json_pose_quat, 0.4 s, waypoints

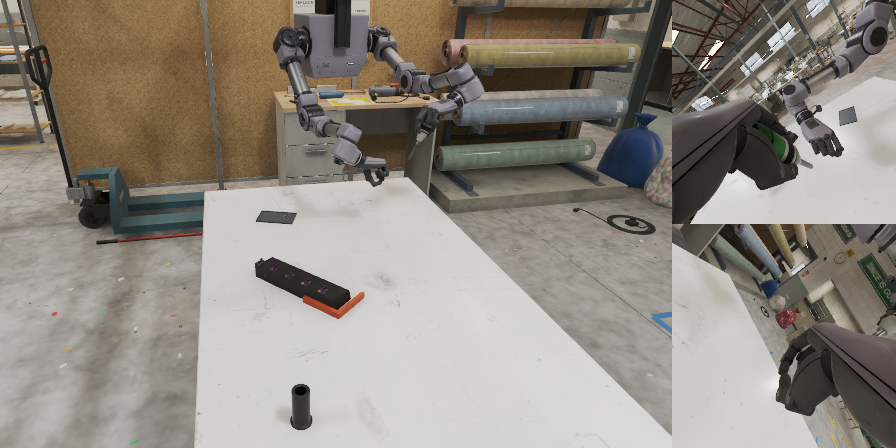R 591 -81 172, 25 34 -91, -24 93 28, 0, tips 15 40 108, 21 51 110, 5 44 67, -12 41 59, -27 39 53. L 647 50 379, -5 -38 -92, 8 92 -38, 28, tips 14 -25 124, 22 -68 125, 5 -68 125, -12 -43 56, -28 -40 51. Base. Camera 1965 -1000 831, -79 42 -45, 46 89 2
{"right": {"position": [0.591, -0.081, 0.172], "rotation": [0.144, -0.098, 0.971, 0.161], "gripper": 0.000, "thumb": [0.015, 0.040, 0.108], "index": [0.021, 0.051, 0.110], "middle": [0.005, 0.044, 0.067], "ring": [-0.012, 0.041, 0.059], "little": [-0.027, 0.039, 0.053]}, "left": {"position": [0.647, 0.050, 0.379], "rotation": [0.017, -0.044, -0.980, 0.195], "gripper": 0.028, "thumb": [0.014, -0.025, 0.124], "index": [0.022, -0.068, 0.125], "middle": [0.005, -0.068, 0.125], "ring": [-0.012, -0.043, 0.056], "little": [-0.028, -0.040, 0.051]}, "base": [0.000, 0.000, 0.000]}

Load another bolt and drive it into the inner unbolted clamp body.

{"right": {"position": [0.614, -0.056, 0.193], "rotation": [0.255, -0.176, 0.927, 0.212], "thumb": [0.016, 0.045, 0.106], "index": [0.021, 0.047, 0.107], "ring": [-0.011, 0.042, 0.060], "little": [-0.027, 0.039, 0.054]}, "left": {"position": [0.647, 0.050, 0.380], "gripper": 0.013, "thumb": [0.017, -0.057, 0.113], "index": [0.022, -0.050, 0.119], "middle": [0.004, -0.050, 0.117], "ring": [-0.012, -0.042, 0.056], "little": [-0.027, -0.040, 0.051]}}
